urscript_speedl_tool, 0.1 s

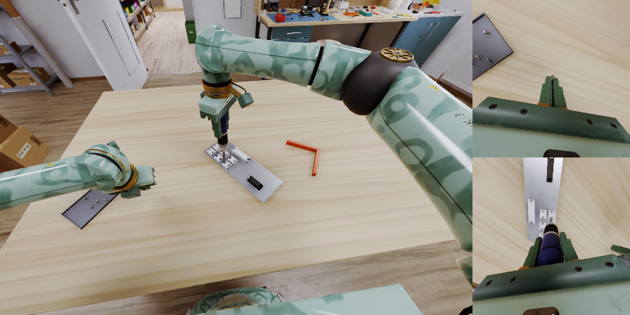R -44 340 382, 0 100 1, -45 0 -89, 33. L -283 463 260, -10 94 33, 96 0 28, 2. Base. Camera 521, 0 78 63, 100 0 0

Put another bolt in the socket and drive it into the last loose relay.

speedl(in_tool([0.000, 0.000, 0.000, 0.00, 0.00, 0.00]), a=5) # right
rq_move(202) # right
speedl(in_tool([0.015, 0.220, 0.004, -0.16, 0.41, 0.34]), a=5) # left
rq_move(255) # left
set_base([0.000, 0.000, 0.00])
